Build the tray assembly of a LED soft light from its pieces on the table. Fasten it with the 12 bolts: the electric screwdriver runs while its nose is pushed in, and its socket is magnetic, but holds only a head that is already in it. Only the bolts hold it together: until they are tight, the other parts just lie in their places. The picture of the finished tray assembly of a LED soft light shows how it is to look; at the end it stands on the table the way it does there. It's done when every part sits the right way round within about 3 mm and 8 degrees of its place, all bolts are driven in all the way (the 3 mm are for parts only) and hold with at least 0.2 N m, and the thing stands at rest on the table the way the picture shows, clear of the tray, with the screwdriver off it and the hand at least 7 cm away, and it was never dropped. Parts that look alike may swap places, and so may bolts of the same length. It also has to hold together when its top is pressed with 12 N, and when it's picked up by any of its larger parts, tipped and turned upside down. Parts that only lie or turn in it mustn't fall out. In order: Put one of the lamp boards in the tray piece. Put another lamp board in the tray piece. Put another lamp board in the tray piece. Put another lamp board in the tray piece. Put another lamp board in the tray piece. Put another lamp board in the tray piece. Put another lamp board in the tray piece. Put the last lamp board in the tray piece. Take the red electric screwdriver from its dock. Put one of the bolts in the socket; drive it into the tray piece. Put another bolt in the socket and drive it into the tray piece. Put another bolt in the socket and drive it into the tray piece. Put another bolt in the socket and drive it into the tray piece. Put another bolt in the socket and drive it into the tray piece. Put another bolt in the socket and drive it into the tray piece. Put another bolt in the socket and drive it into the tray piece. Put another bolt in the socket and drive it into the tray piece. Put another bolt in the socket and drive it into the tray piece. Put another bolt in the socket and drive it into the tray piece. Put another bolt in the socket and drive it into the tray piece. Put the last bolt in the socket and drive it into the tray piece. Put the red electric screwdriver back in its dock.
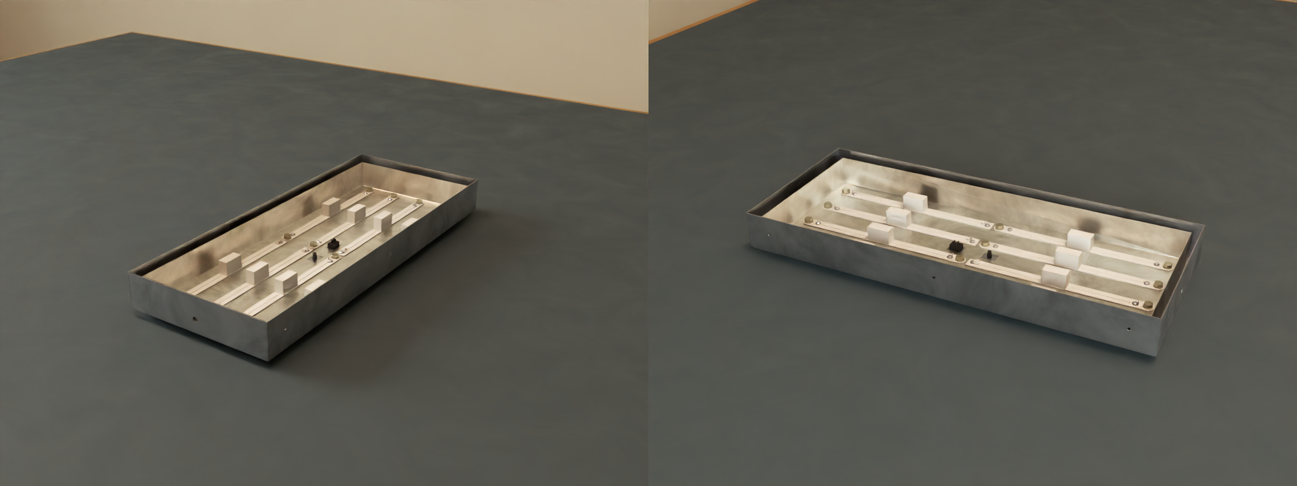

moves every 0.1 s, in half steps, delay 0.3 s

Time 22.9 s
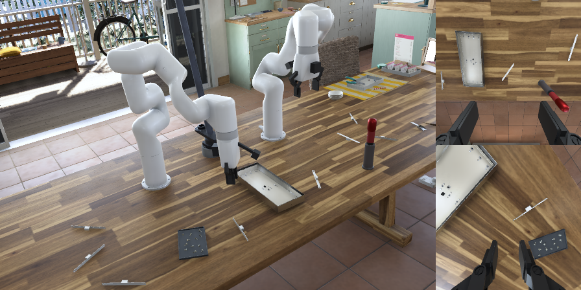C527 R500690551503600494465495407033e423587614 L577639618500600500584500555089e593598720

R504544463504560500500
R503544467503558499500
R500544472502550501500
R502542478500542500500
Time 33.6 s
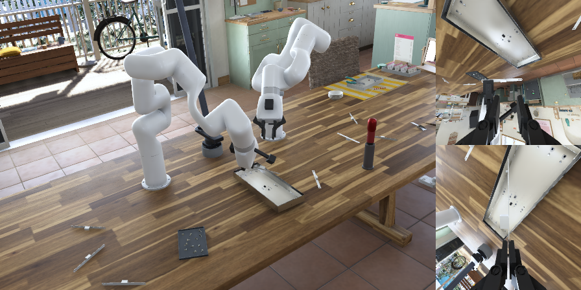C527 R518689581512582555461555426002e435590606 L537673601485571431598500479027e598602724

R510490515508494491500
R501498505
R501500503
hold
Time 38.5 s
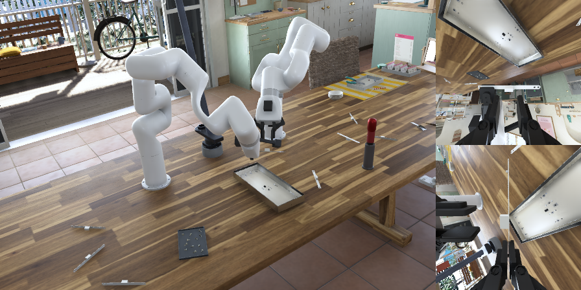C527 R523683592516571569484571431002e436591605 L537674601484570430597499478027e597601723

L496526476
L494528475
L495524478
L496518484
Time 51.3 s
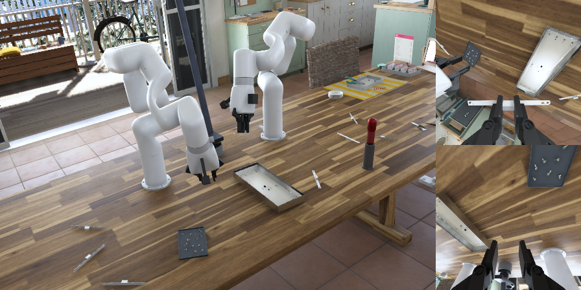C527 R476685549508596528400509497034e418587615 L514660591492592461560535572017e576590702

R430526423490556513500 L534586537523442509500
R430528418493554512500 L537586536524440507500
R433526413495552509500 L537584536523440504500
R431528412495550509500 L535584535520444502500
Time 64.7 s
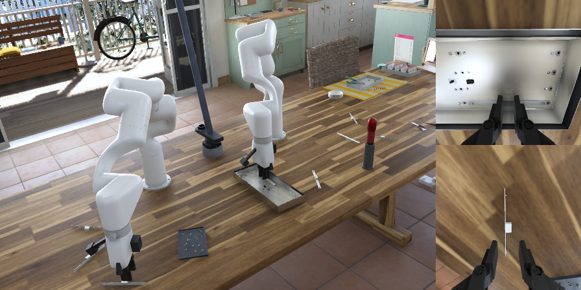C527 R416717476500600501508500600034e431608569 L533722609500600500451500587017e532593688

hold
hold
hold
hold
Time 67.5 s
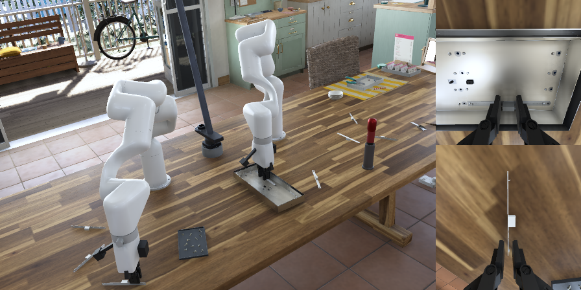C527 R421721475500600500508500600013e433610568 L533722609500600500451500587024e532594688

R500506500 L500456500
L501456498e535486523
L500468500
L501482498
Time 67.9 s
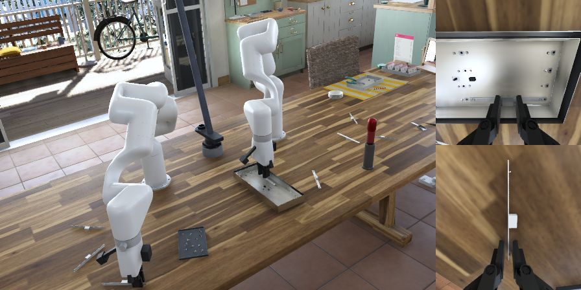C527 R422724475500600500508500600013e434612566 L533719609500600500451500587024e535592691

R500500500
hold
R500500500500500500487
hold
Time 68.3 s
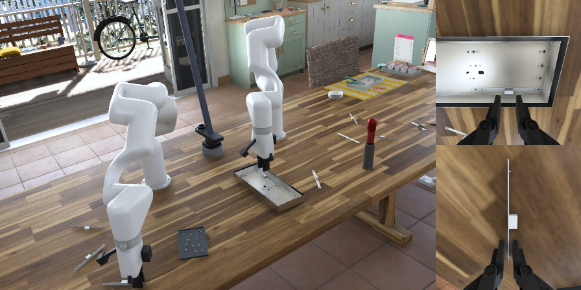C527 R422725475500600500508500600013e434612566 L533711609500600500451500587024e542589694

hold
hold
hold
hold
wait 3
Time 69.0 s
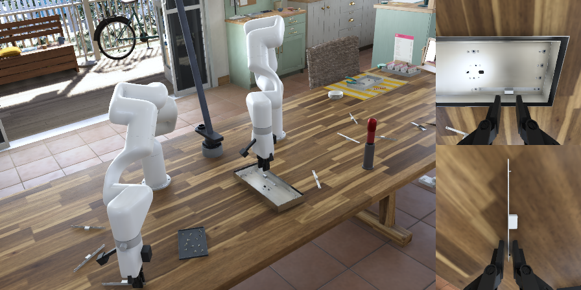C527 R422725475500600500508500600010e434612566 L533711609500600500451500587024e542590694

hold
hold
hold
hold
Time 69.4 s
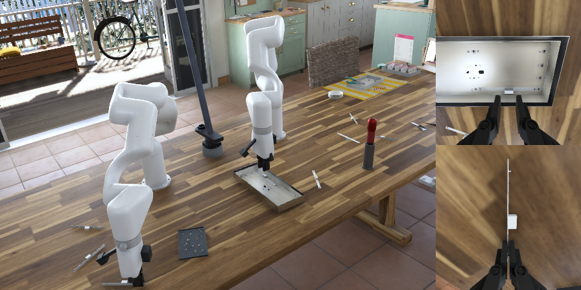C527 R422725475500600500508500600002e434612566 L533711609500600500451500587024e542590694

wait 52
R500498500 L500498500500498500503
R500492500 L498496499501494503500
R500482500 L500492496501486505500
R501470503500496500500 L504488489502472508500
R507462509500490500500 L508484479503456511500
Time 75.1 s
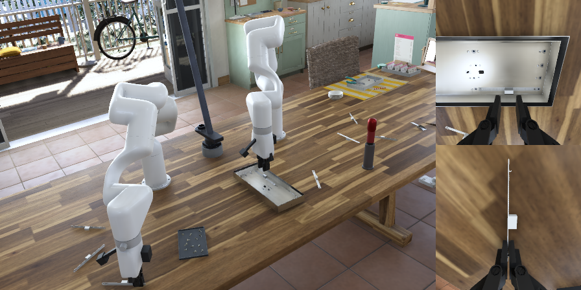C527 R422725475500600500508500600002e434611566 L533711609500600500450500587025e542589694

R517458515499482497500 L509480473503440514500
R529462525499470497500 L509474466505430515500
R535466535498458496500 L510474460506424513500e473508486
R544472543498448496500 L509474454508420514500
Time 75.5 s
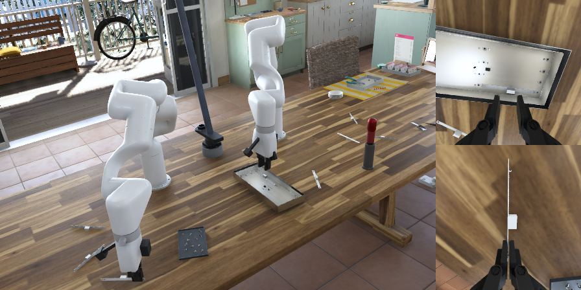C527 R423718476500600499503501600002e433607571 L534708606493600500429495571027e542590693

R546478548496442495500 L509474454510420515500
R552484553496438495500 L512472456512422514500
R549482555494438494500 L508474460516424516500e475514476
R551482554493438496500 L510476464516428519500
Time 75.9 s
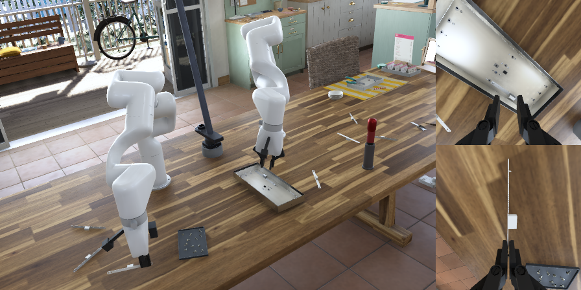C527 R430711482503600498475503597002e431601577 L535703598484599499405485527027e538591691

R553482555490440497500 L510474471518434520500
R555482556492440498500 L511472478522444522500
R550482553492440498500 L511472486524452526500
R552484553490438497500 L514472492526456527500
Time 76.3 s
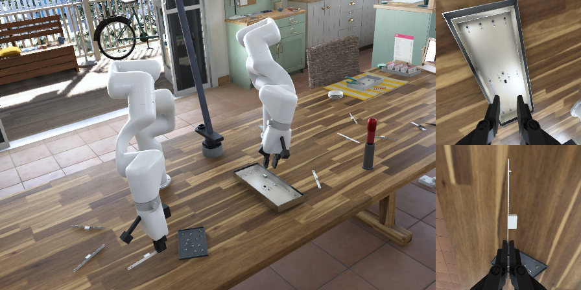C527 R443707496509600496430509570002e427593591 L538697588471596497411472463027e533595684

R554486554489438498500 L514470499527464528500e509512466
R551486551489440498500 L511470504528472531500
R549482550488442497500 L515470507528476531500
R548482552488440497500 L514472511530478532500
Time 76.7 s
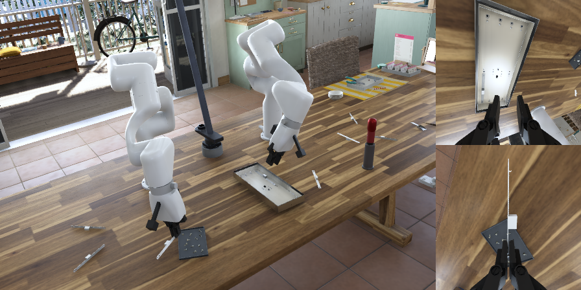C527 R454703507513599493406514531002e424589600 L540691586455589501437468429027e535597678

R552482553487438499500 L513472513532480533500
R552484553487440499500 L516470512533480531500
R553482551485438498500 L515470509535480528500
R553482548485438498500 L514474504535482523500
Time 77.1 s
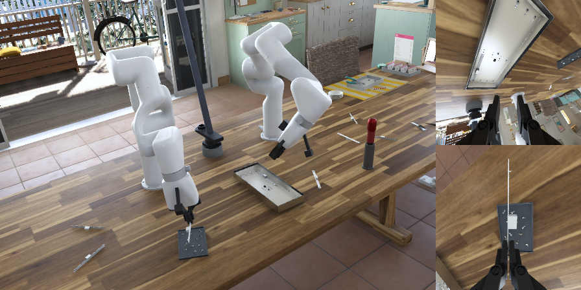C527 R465699519518598491403516485002e421587610 L543685587435576509458474413027e540600670

R553484551485438498500 L513478501531484519500e519526465
R552486550484440500500 L509484501524488514500
R550488549482440499500 L504490498515492509500
R553488551482438499500 L504496498511494504500
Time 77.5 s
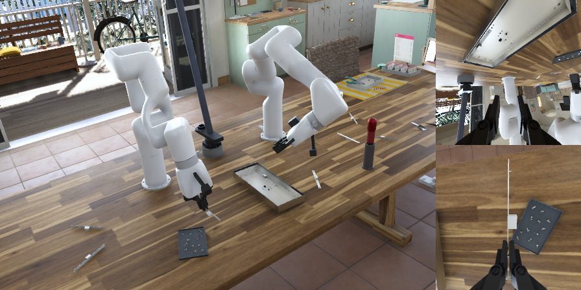C527 R477696530523597490421513440002e418587617 L546678589421559515476491403027e545605662

R550486544482440499500
R554484546480438498500
R554486549480438498500
R554488549479438497500
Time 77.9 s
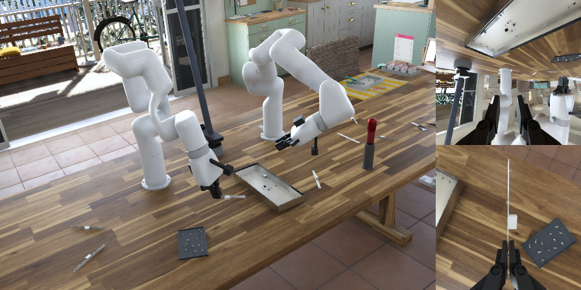C527 R486693539528595489451504413002e416587620 L547676588417553516481501402027e546606660

R551488547479440497500
R550488549477440496500
R554484549474438496500
R554488549474440496500
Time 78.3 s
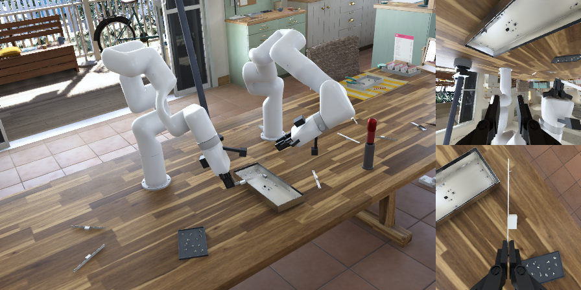C527 R500690551536593489501488401002e413587622 L547677588417553516482501402027e546606660

R554488546473442495500
R554490546472442497500
R554490549470440496500
R553488548470442496500
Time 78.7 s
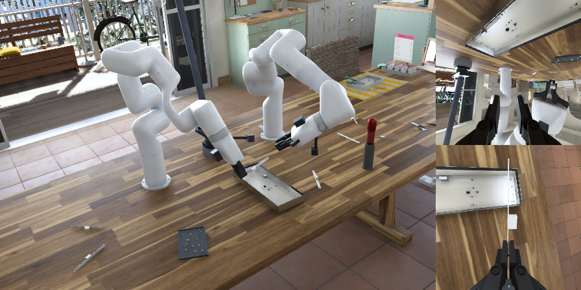C527 R511687561543590490543470415002e412587622 L547677588417553516482501402027e546606660

R548486545469448498500
R546484544472452497500
R538486537476458497500
R527492525482470499500
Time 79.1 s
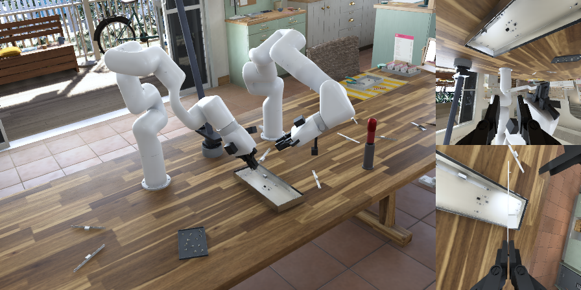C527 R523685571549587490573453450002e414587620 L547677588417553516482501402027e546606660

R517496518488480500500
R510498511493488500500
R504498505
hold
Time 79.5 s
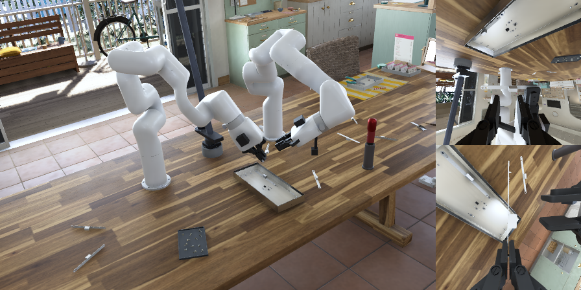C527 R530682579553584490582446481002e415587619 L547677588417553516482501402027e546606660

hold
hold
hold
hold
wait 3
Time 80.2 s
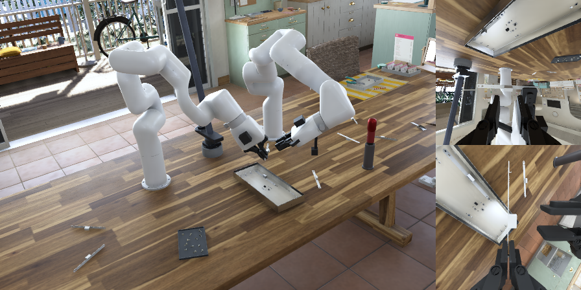C527 R531682580553584490583446485002e415587619 L547677588417553516482501402027e546606660

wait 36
L497500501
L493502500
L486506501497500501500
L476512504
L471514506497500501500
L471514506
L476512504499498502500
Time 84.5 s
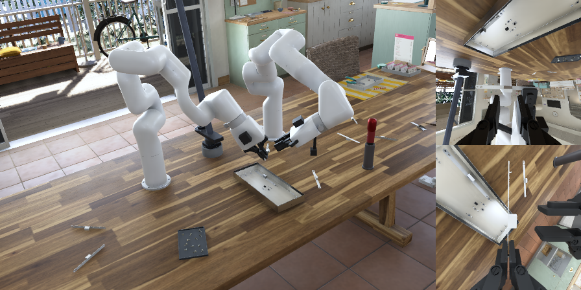C527 R531682580553584490583446485002e415587619 L545677588417553516482500402027e546606660

L481510505
L484508504
L489506503
hold
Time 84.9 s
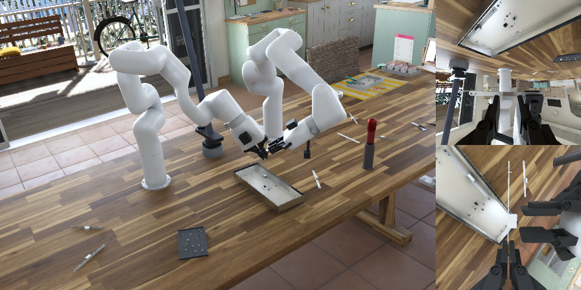C527 R531682580553584490583446485002e415587619 L540680590416552515482499402027e543605663

hold
L500500500500500500482
hold
hold
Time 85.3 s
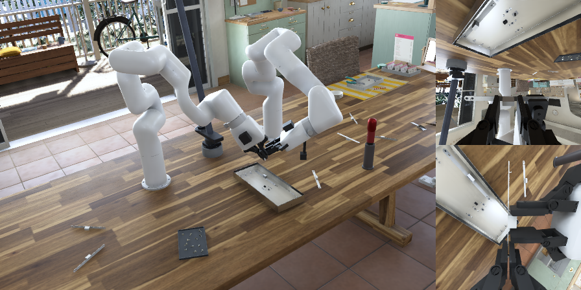C527 R531682580553584490583446485002e415587619 L537681590416552515482499402027e543604663

hold
hold
hold
hold
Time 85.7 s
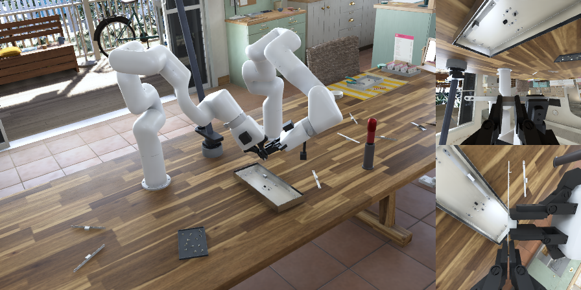C527 R531682580553584490583446484002e415587619 L537681590416552515482499402018e543604663

R502500501498500499500
hold
hold
hold
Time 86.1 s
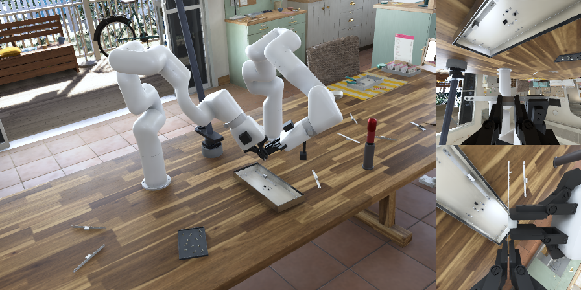C527 R531682580553584490583446485002e415587619 L537681590416552515482499402017e543604663

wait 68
R500500500500500500514
R500500500500500500510
hold
hold
hold
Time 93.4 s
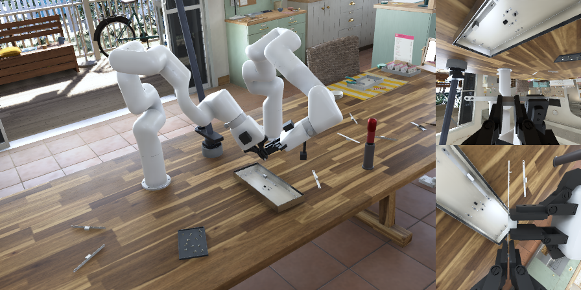C527 R531682580553584489583446485002e415587619 L537681590416552515482499402017e543604663

hold
R498498499
R496494500
R491490499
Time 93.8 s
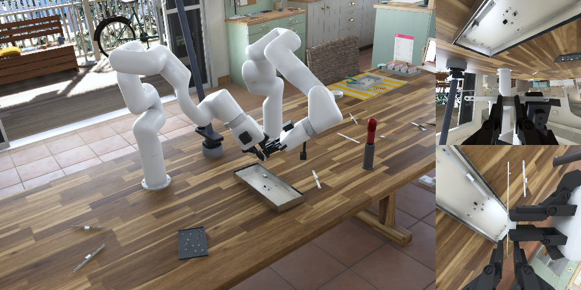C527 R531682580553584489583446485016e415587619 L537681590416552515482499402017e543604663

R482484499502502501500 L504498498
R474476493504506500500 L507496500500500496500
R462474482509516501500 L508500502503496488500
R451480468514524504518 L505506508507492481500
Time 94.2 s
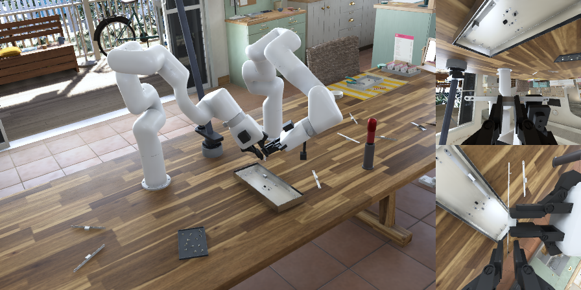C527 R529680580553584489583446484016e412587620 L537681590416552515482499402017e543604663

R446492451520536505500 L499520513510488471500e471480536
R439506438524546507500 L493530519512482461500
R435514433524552507500 L483538525514478450500
R435514430522556506500 L479546527513472443500e461468584
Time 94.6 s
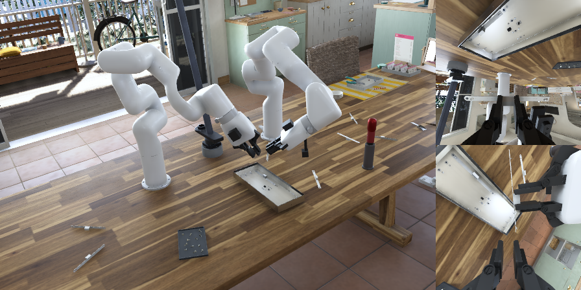C527 R521676574551585489580449469017e405588623 L539682591421560513486504401017e542602666

R433514429521560508500 L470552531512468442500
R435512433518562509500 L470552531509466442500e445490579
R434510435515562507500 L474550528503464444500
R430512437513562505500 L471550529501466444500
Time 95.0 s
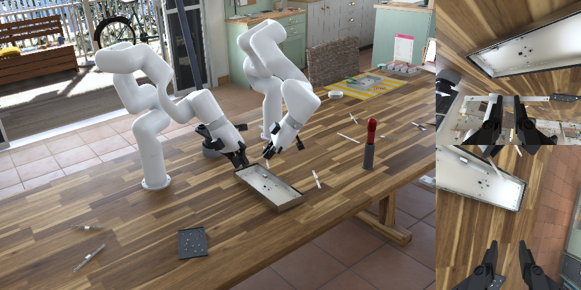C527 R505679558540591485558463427034e405588628 L534693598450586508512516402017e532595684

R425510439511564504500 L477552526498468452500
R424508445510562503500 L482550522495474462500
R418512451509560501500 L490546517496480472500
R411514454510560499500 L490540513497488482500
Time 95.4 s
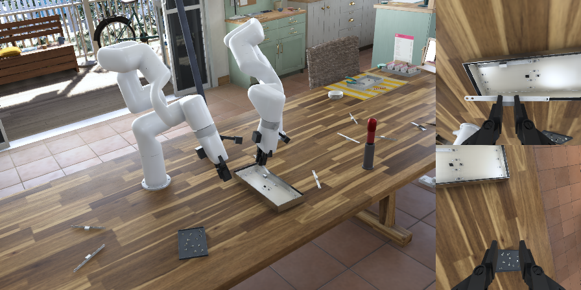C527 R489681544527594479518474405034e408588630 L528704603485599501542507409017e515600698

R409516462510558499500 L497526505498494492500
R404516461508558498500 L496518502499498497500
R404520458511558497500
R408522454511556497500 L500502500
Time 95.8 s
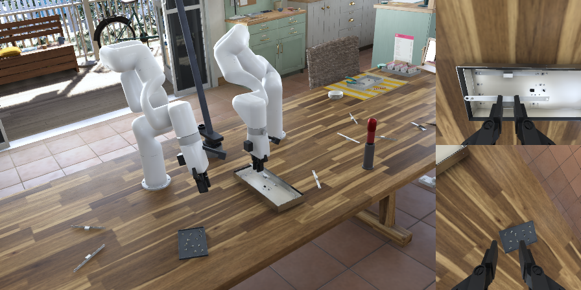C527 R471684534518595476474481405034e410588632 L527712606500600497551498414017e506606701

R409526453512554496500
R408528454512552496500
R405528457512552496500
R405528464513552494500
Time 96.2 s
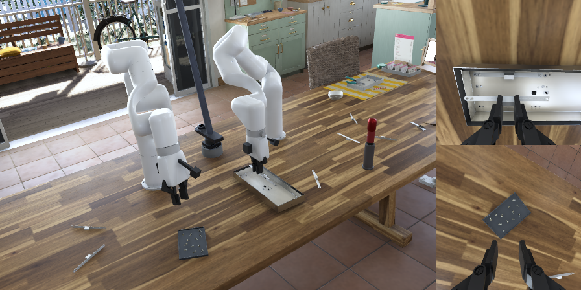C527 R450689525511597479437490423034e413587628 L526713606500600497551498414017e505606701

R401530471515552495500
R404526477515550495500
R401526487515550498500
R399526493514552499500
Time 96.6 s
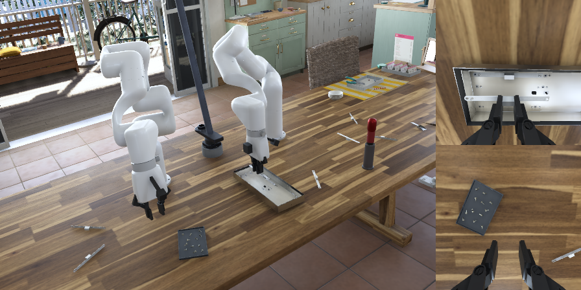C527 R432695517508598484414499449034e415587621 L526713606500600497551498414017e506606701

R403524495513550498500
R398522495512552500500
R397522496512552503500
R401526499510552503500
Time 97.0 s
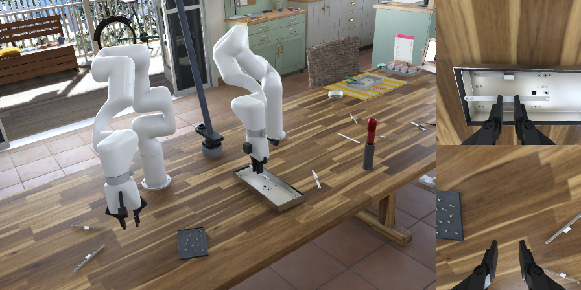C527 R408701514506600493401505490034e415587609 L526713606500600497551498414017e506606701

R414530500507546504500
R428536499504538505500
R453534497501526505500
R468528499501518505500
